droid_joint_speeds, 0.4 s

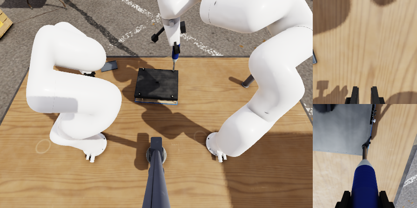R joints 36 10 -3 98 -13 80 -56, 503 -103 261, 1 -26 -96, 100 4 0, 36. L joints -77 -40 67 143 42 62 -123, 420 364 152, 1 0 -100, -100 -10 -1, 15. Head 0 63. Camera -97 0 788, 45 0 -89, 0 -100 0

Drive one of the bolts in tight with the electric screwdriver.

[0.00, 0.01, 0.00, 0.00, 0.00, 0.00, 0.00, 1.00, 0.00, 0.00, 0.00, 0.00, 0.00, 0.00, 0.00, 0.83, 0.00, 0.00]
